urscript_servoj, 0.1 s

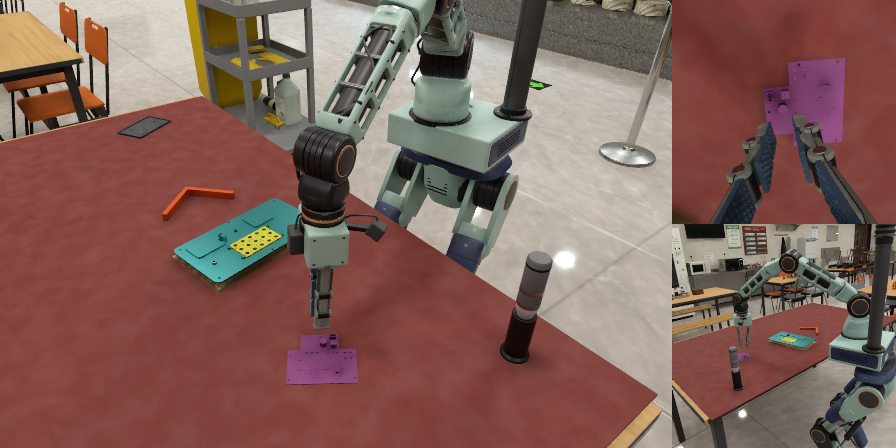R joints -22 52 -13 75 12 50 45, 635 146 80, 7 -1 -100, 61 79 3, 21. Torso joints 327. Base. Camera 1086 568 671, -63 -54 -56, -65 76 -1
servoj([-0.3845, 0.9102, -0.2293, 1.3103, 0.2032, 0.8791, 0.7793])
rq_move(215)
set_torso([0.327])
set_base([0.000, 0.000, 0.0000])

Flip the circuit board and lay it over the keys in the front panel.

servoj([-0.3864, 0.9547, -0.2529, 1.2265, 0.2337, 0.9730, 0.8955])
